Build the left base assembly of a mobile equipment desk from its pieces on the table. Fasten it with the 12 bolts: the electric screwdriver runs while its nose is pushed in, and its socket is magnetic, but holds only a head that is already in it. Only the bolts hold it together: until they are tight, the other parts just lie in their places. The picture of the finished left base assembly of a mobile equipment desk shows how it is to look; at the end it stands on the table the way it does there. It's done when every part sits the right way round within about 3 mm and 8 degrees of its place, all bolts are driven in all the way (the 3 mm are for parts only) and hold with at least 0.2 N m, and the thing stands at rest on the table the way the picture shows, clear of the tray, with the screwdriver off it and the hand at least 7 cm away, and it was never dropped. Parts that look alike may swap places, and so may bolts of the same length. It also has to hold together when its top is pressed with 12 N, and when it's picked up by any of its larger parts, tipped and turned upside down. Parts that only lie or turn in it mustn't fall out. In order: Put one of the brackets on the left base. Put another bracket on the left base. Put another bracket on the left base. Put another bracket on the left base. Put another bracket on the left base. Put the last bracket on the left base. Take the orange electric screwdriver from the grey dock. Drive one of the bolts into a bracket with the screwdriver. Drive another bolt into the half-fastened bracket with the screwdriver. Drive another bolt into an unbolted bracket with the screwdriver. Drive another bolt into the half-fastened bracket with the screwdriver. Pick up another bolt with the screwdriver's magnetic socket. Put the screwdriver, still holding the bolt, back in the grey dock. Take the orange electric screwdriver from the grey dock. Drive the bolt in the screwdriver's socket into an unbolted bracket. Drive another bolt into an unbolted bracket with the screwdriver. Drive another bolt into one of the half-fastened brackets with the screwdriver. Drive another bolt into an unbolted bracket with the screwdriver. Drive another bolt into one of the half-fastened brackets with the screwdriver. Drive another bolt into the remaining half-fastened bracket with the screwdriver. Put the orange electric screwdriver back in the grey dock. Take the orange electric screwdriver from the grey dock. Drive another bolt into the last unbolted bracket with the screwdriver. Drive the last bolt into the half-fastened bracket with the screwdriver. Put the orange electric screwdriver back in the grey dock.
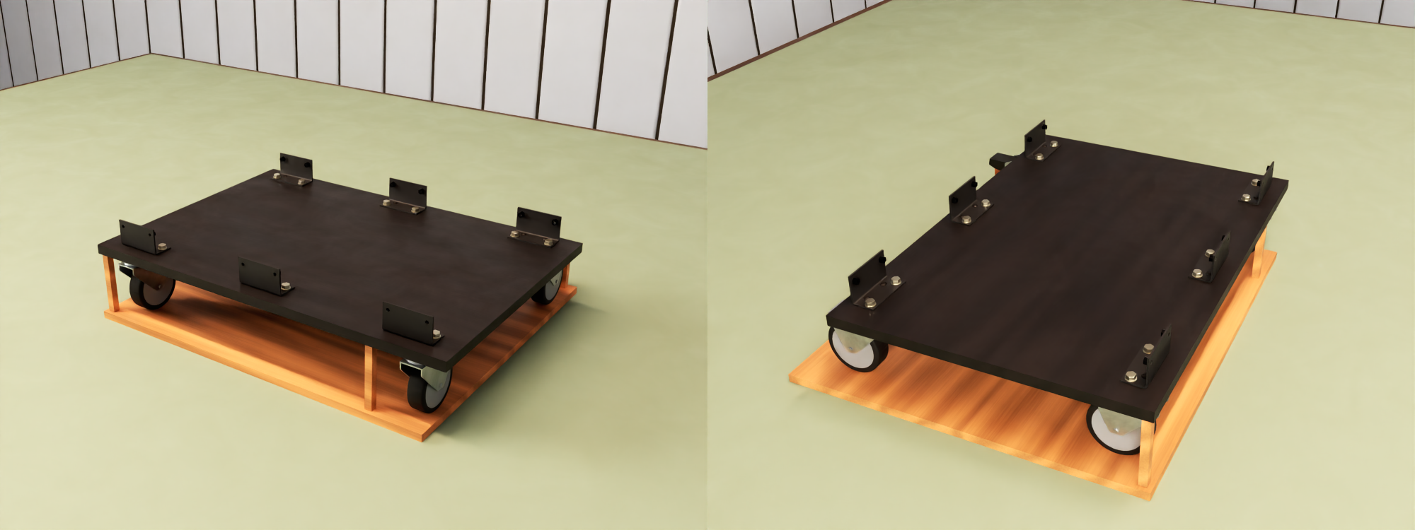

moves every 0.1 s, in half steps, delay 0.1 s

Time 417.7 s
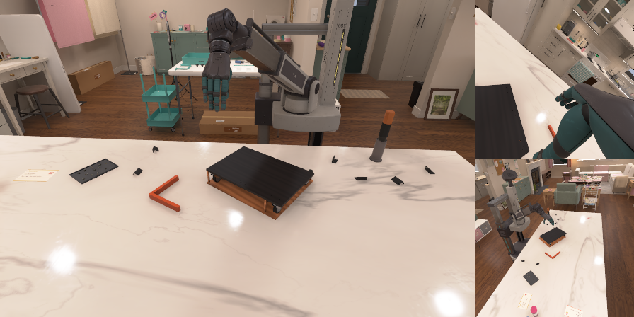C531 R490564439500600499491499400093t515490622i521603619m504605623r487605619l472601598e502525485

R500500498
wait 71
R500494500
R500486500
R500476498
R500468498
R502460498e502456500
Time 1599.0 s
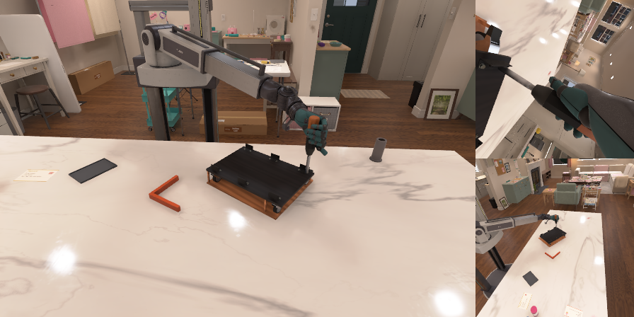C531 R556594421470528409595509471000t565596578i521544586m505535580r489532575l472539572e525568490

hold
R498506500
hold
R498508498
hold
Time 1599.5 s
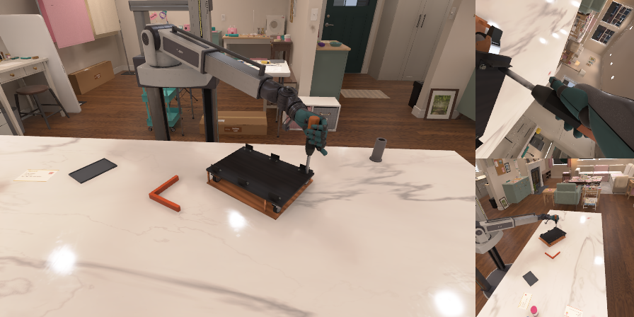C531 R556594421470528409595509471000t565596578i521544586m505535580r489532575l472539572e525569490

R498498498502500500500
R498498498498500500500
hold
hold
hold
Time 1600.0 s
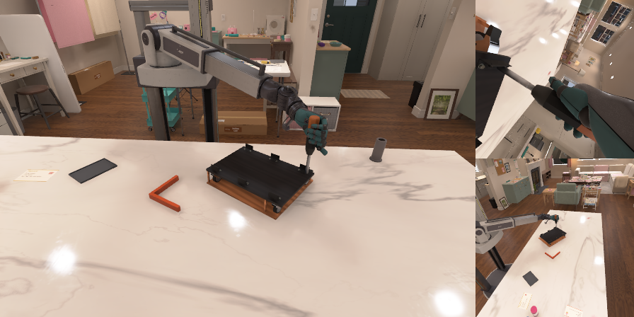C531 R556593421470528409595508472000t565596579i521544586m505535580r489532575l472539572e525568490

Rr500499494
hold
hold
R498500498
R497498497
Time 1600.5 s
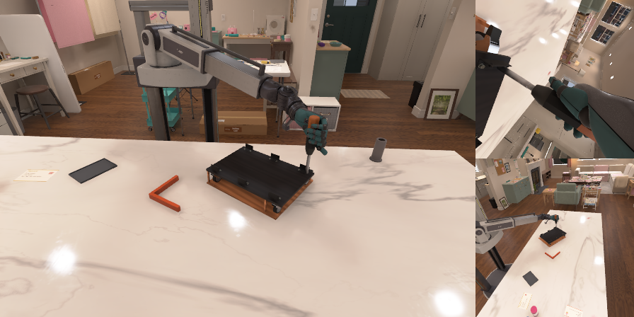C531 R556593421470528409595508471000t565596579i521544586m505535580r489531575l472539572e525568490

hold
R498502498
hold
R500504498
hold
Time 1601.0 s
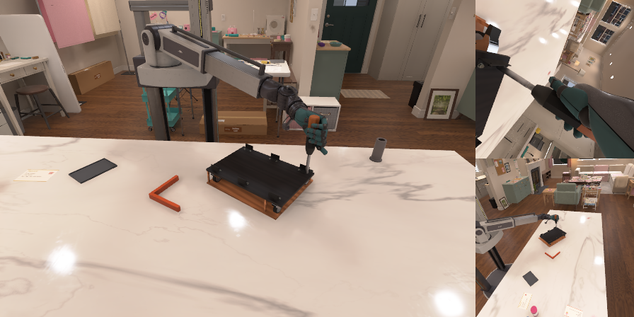C531 R556593421470528409595508471000t565596578i521544586m505535580r489531575l472539572e525568490

hold
hold
R497502497
hold
hold
R498504498
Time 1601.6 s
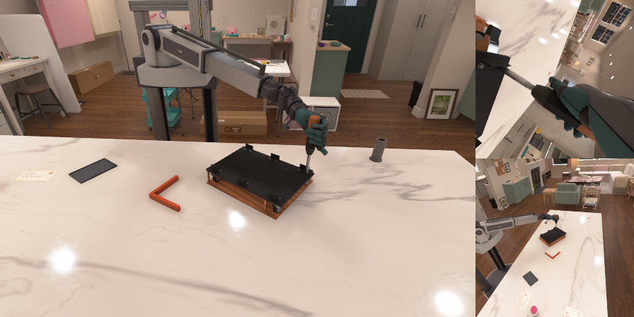C531 R556593421470528409595509471000t565596578i521544586m505535580r489531575l472539572e525568490

hold
hold
hold
R495504497
hold
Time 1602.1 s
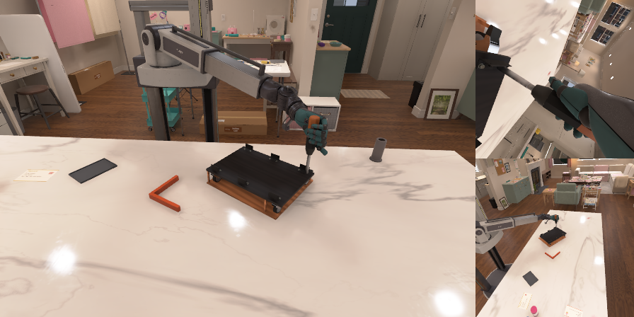C531 R556593421470528409596508472000t565596579i521544586m505535580r489531575l472539572e525568490

hold
hold
R497504497
hold
R495506497
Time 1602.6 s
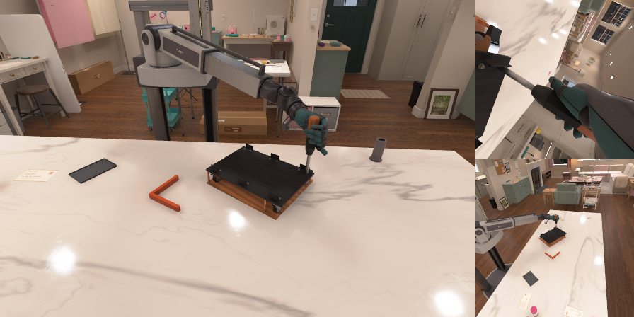C531 R556594421470529409595508471000t565596578i521544586m505535580r489531575l472539572e525568490

hold
hold
hold
hold
hold
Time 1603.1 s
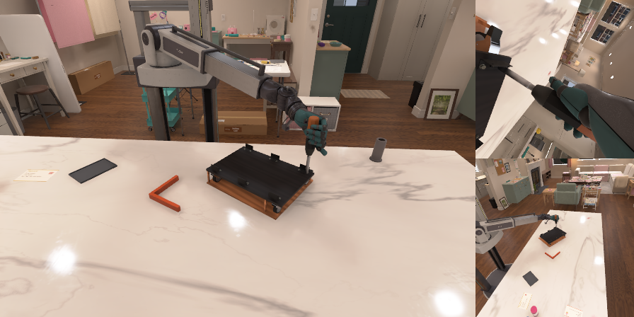C531 R556594421470529409595508471000t565596578i521544586m505535580r489531575l472539572e525569490

hold
R497500497
R497494497
R497488497
R498484498
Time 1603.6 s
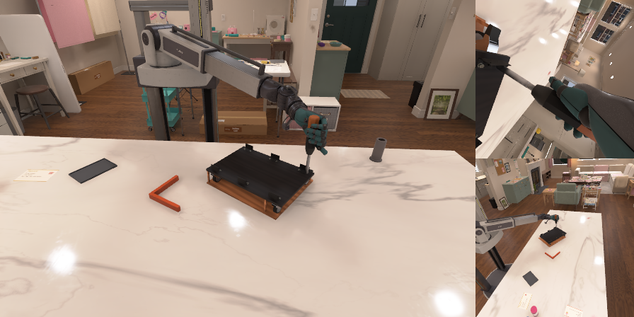C531 R556593421470529409595508471000t565596578i521544586m505535580r489531575l472539572e525568489

R498478498
R496476499
R494482499
R490488502500500500500
R484494512
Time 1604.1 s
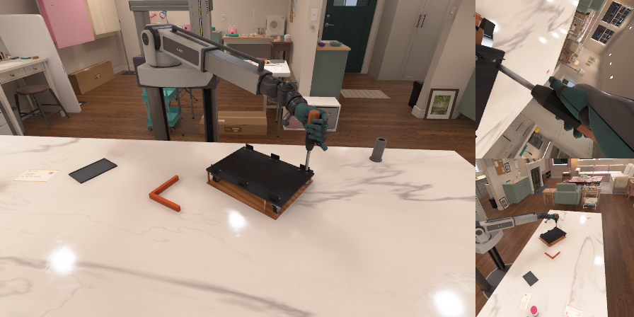C531 R555589420470527409595509471000t565596578i521544586m505535580r489531575l472539572e525565490

R478498519
R478502521
R481504515
R487504507
hold
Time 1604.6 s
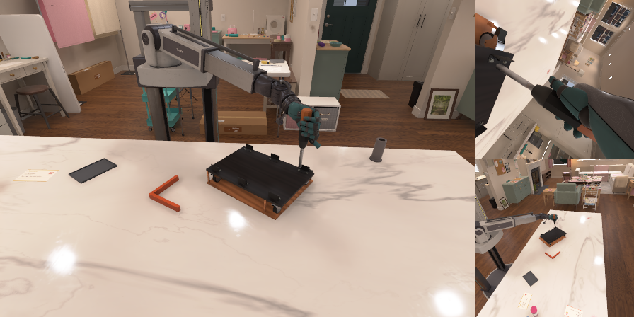C531 R551589425470527408595509471000t565596578i521544586m505535580r489531575l472539572e520565494

R498500500
hold
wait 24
R500502500
R502508502
R502510502
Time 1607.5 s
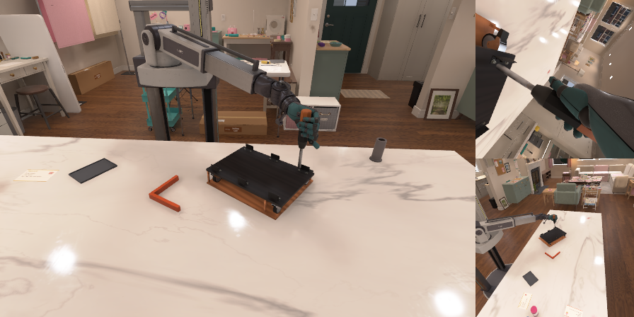C531 R551590425470527408595509471000t565596578i521544586m505535580r489531575l472539572e520566495

R500510500
R498508498
R496506499
R496506499
R498510498
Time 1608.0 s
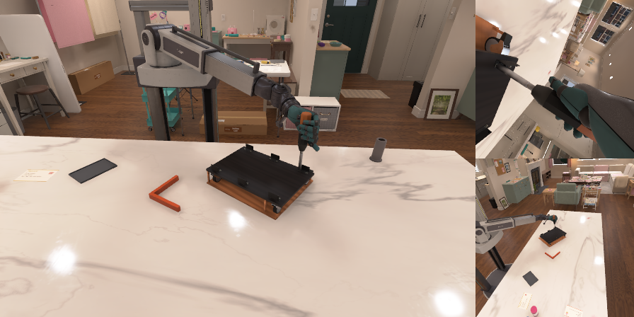C531 R551592426470527409595509471000t565596578i521544586m505535580r489531575l472539572e520567495

R500510498
R500508498
R500508498
R497508497
hold
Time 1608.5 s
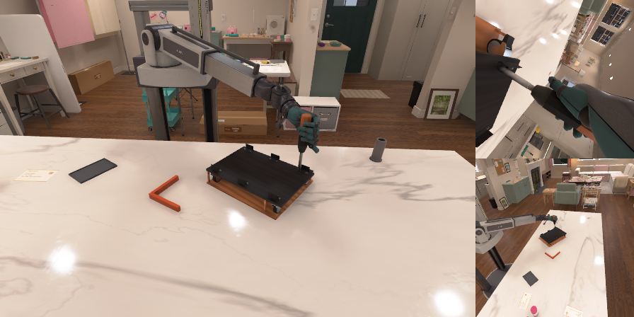C531 R551594425471527408596509472000t566596579i521544587m505535581r489532576l472539572e520569494

hold
hold
hold
hold
hold
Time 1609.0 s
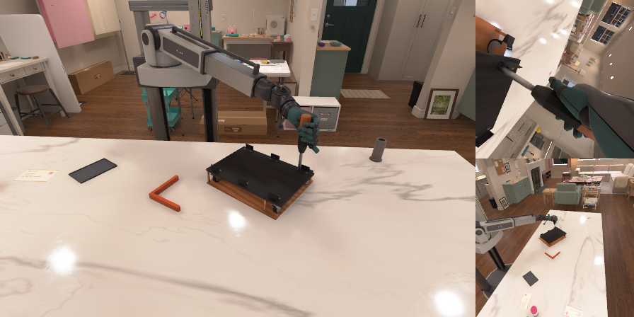C531 R551594425470528409595509472000t565596579i521544587m505535580r489531576l472539572e520569494

hold
hold
hold
hold
hold
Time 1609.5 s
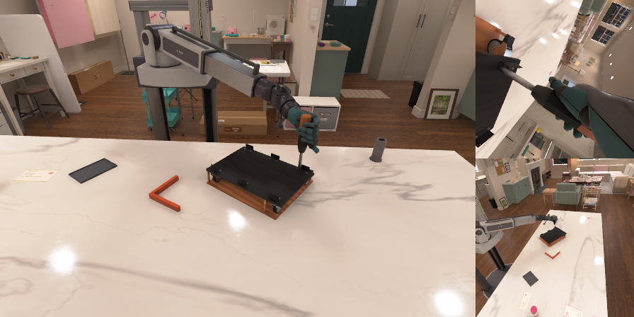C531 R551594425470528409595509471000t565596579i521544587m505535580r489531576l472539572e520569494

hold
hold
hold
hold
hold
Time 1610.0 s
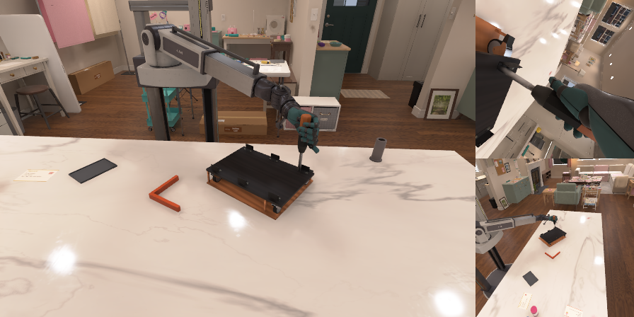C531 R551594425470528409595509471000t565596579i521544587m505535580r489531576l472539572e520569494

hold
hold
hold
hold
hold
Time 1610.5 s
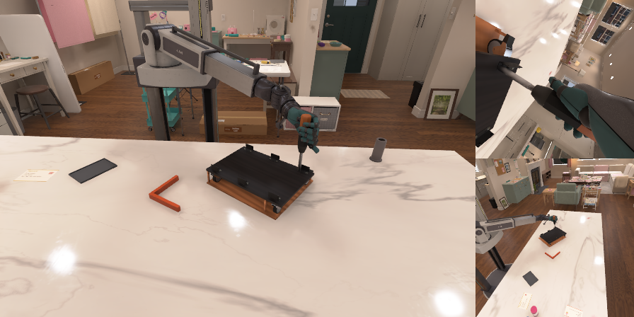C531 R551594425470528409595509471000t565596579i521544587m505535580r489531576l472539572e520569494

hold
hold
hold
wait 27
R498500498
R498490500
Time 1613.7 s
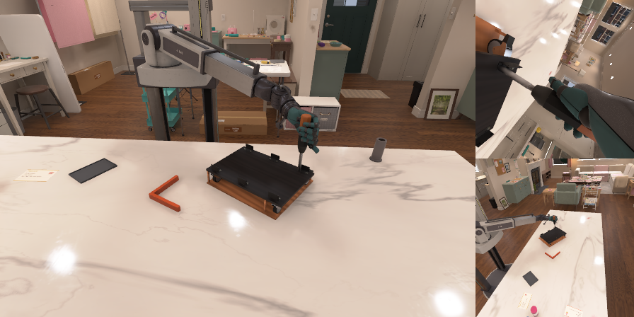C531 R551594425470528409595509471000t565596579i521544587m505535580r489531576l472539572e520569494

R498476500
R498462498
R498446498
R498448498
R500458498
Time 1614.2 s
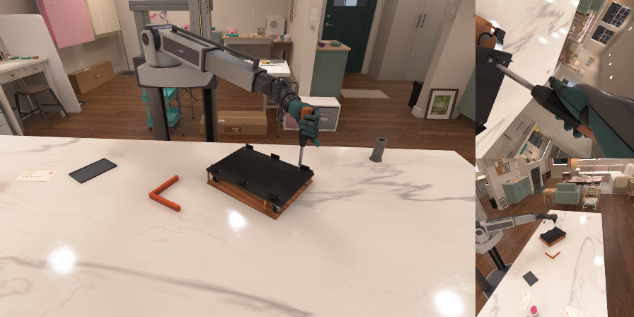C531 R551586425470527409595509471000t565596579i521544587m505535580r489531576l472539572e520562495

R498474498
R498486498
hold
hold
hold
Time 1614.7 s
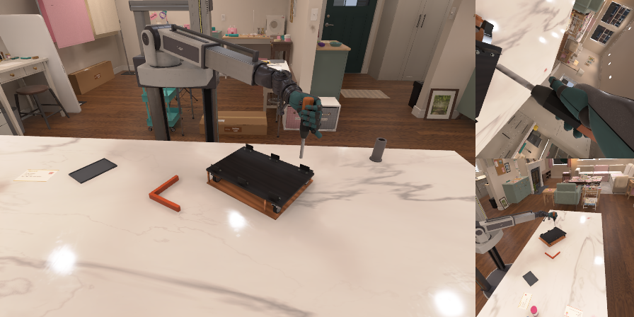C531 R551580425470527408595509471000t565596579i521544587m505535580r489531576l472539572e520557495

hold
B500504500
B500513500
B500522500
B500531501
B500539501
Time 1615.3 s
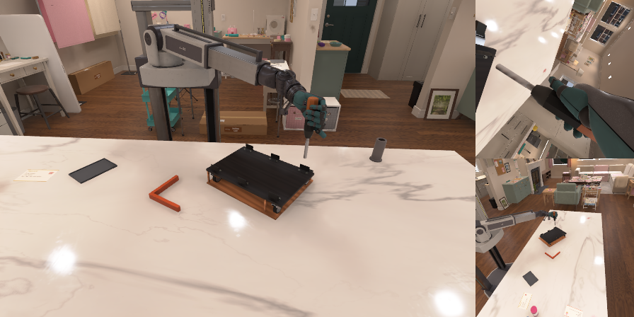C531 R556580425470527408595509471000t565596579i521544587m505535580r489531576l472539572e525557494

B500546500
B500550500
B500553501
B500556501
B500556501
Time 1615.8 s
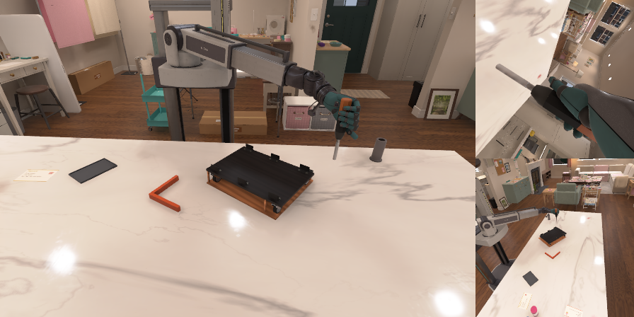C531 R582580423470527408595509472000t565596579i521544587m505535580r489531576l472539572e551557492

B500553501
B500550501
B499545500
B499537500
B500530500
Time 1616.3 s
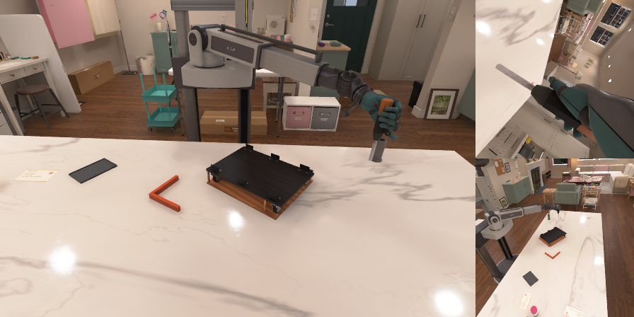C531 R610580421470527408596509472000t565596579i521544587m505535580r489531576l472539572e578557490

B500520501
R496498499 B500510500
hold
hold
hold
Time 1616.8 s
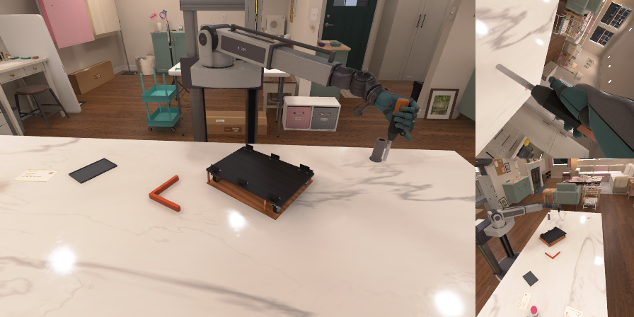C531 R619580421470527408596509472000t565596579i521544587m505535580r489531576l472539572e587557490

hold
hold
hold
hold
hold
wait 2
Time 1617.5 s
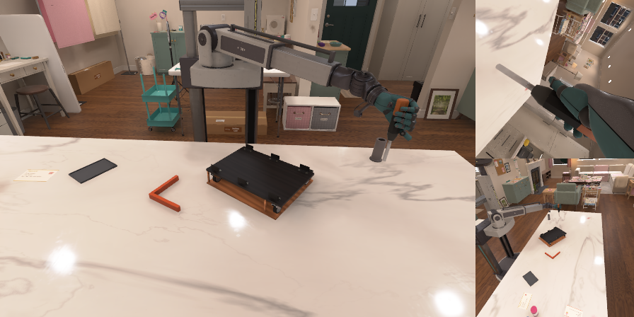C531 R619580421470527408596509472000t565596579i521544587m505535580r489531576l472539572e588557490

hold
R498496502
R505492513
R513486530
R522478552
R531474573
R538478586502502500500
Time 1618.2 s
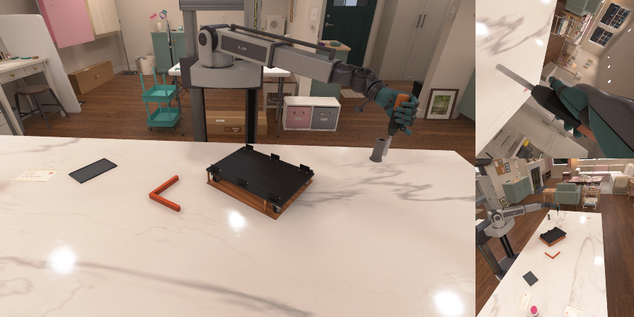C531 R622578427471527408596509472000t565596579i521544587m505535580r489531576l472539572e590555496

R543486591
R548496592
R545504588502500502500
R542510585
R536514578502502500500
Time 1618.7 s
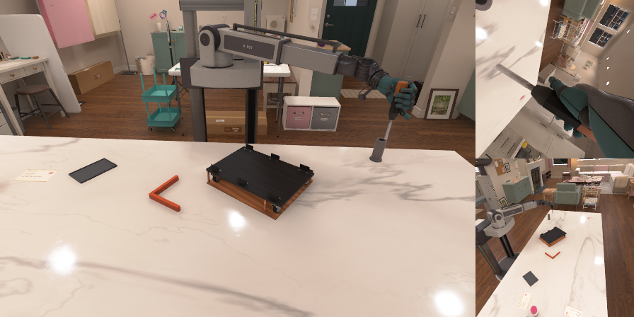C531 R634575452470527409595509471000t565596579i521544587m505535580r489531576l472539572e600553517

R529516565
R522518550
R514516534
R508512517
R504506507
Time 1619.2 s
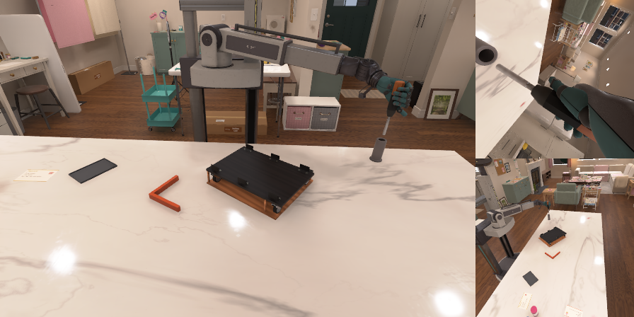C531 R642580468469527409595509471000t565596579i521544587m505535580r489531576l472539572e607557531

hold
hold
hold
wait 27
R498500498
R498502498
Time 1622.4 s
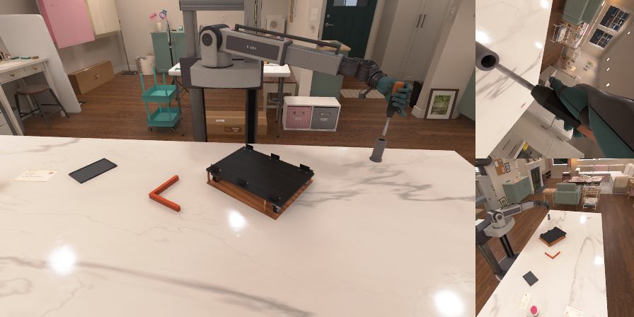C531 R643581469469527409595509471000t565596579i521544587m505535580r489531576l472539572e608557532

R496506499
R496508499
R495508497
R495508497
R495510497
